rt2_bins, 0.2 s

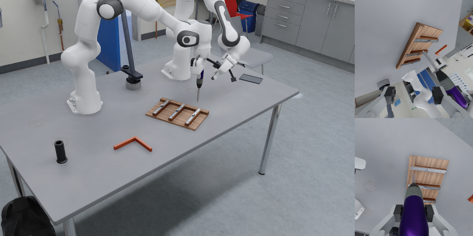R 490 98 247, 2 0 -100, 48 -88 1, 35. L 473 237 183, -12 -74 -66, 69 -55 48, 60. Camera 1582 -1088 986, -61 58 -54, 67 74 4

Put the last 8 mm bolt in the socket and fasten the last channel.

0 131 135 111 128 128 128 255 128 161 137 159 97 86 66
